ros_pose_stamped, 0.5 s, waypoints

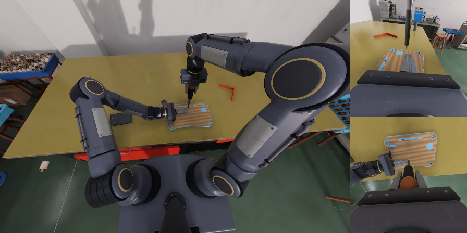R 449 -124 271, 0 0 -100, 0 -100 0, 34. L 439 -108 96, 7 -98 -17, -100 -7 0, 0. Base. Camera 41 -7 717, 51 -4 -86, -9 -100 0
right_pose: {position: {x: 0.4488, y: -0.1238, z: 0.2705}, orientation: {x: -1.000, y: 0.001, z: 0.000, w: 0.001}}
right_gripper: {position: 0.0344}
left_pose: {position: {x: 0.4393, y: -0.1076, z: 0.0956}, orientation: {x: 0.561, y: -0.520, z: 0.471, w: 0.440}}
left_gripper: {position: 0.0000}
base: {forward: 0.0000, left: 0.0000, turn_left: 0.000}

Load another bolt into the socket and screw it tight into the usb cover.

right_pose: {position: {x: 0.5056, y: -0.0352, z: 0.2163}, orientation: {x: -1.000, y: 0.001, z: -0.001, w: 0.000}}
right_gripper: {position: 0.0241}
left_pose: {position: {x: 0.4417, y: -0.0460, z: 0.0496}, orientation: {x: 0.761, y: -0.466, z: 0.383, w: 0.238}}
left_gripper: {position: 0.0045}
